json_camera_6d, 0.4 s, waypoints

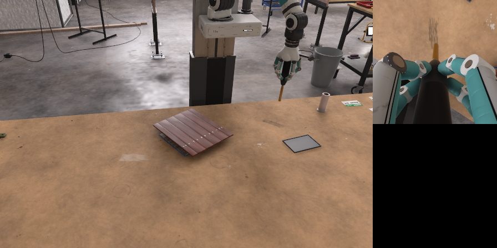R 459 -225 1376, 0 81 58, -100 -4 5, 27, tips 0 -22 145, 20 -7 145, 13 17 144, -13 17 144, -21 -7 145. Base. Camera 864, 0 -83 -56
{"arm": {"position": [0.459, -0.225, 1.376], "rotation": [-0.067, 0.582, -0.810, -0.998, -0.043, 0.052], "gripper": 0.027, "thumb": [0.000, -0.022, 0.145], "index": [0.020, -0.007, 0.145], "middle": [0.013, 0.017, 0.144], "ring": [-0.013, 0.017, 0.144], "little": [-0.021, -0.007, 0.145]}, "base": [0.000, 0.000, 0.000]}

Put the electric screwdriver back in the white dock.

{"arm": {"position": [0.606, -0.266, 1.433], "rotation": [0.285, 0.565, -0.774, -0.958, 0.152, -0.242], "gripper": 0.013, "thumb": [-0.001, -0.001, 0.132], "index": [-0.008, 0.000, 0.127], "middle": [-0.005, -0.006, 0.124], "ring": [0.005, -0.006, 0.124], "little": [0.008, 0.001, 0.125]}, "base": [0.000, 0.000, 0.000]}
